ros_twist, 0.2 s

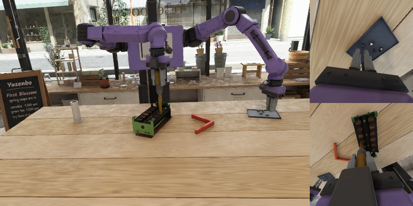R 484 -47 223, 0 0 -100, -59 -81 0, 30. L 506 508 41, 0 0 -100, -98 -18 0, 12. Base. Camera 1412 -186 475, -93 12 -35, 14 99 -6

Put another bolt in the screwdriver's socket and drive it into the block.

right_twist: {linear: {x: 0.000, y: 0.000, z: 0.000}, angular: {x: 0.00, y: 0.00, z: 0.00}}
right_gripper: {position: 0.000}
left_twist: {linear: {x: 0.000, y: 0.000, z: 0.000}, angular: {x: 0.00, y: 0.00, z: 0.00}}
left_gripper: {position: 0.012}
cmd_vel: {linear: {x: 0.000, y: 0.000}, angular: {z: 0.00}}
